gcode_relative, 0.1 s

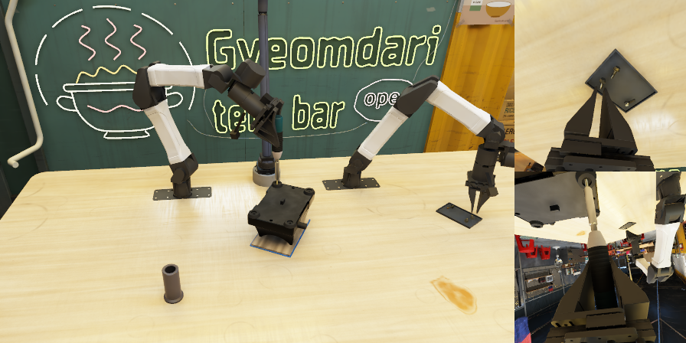R 208 0 253, 38 74 -56, -89 45 -1, 32. L 306 617 36, 3 3 -100, -50 -86 -4, 11. Camera 1266 -185 761, -86 10 -49, 12 99 1

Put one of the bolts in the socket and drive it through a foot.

T1 G91 G1 X-0.6 Y-0.6 Z1.5 A0.3 B-0.1 C0.0 S21.6
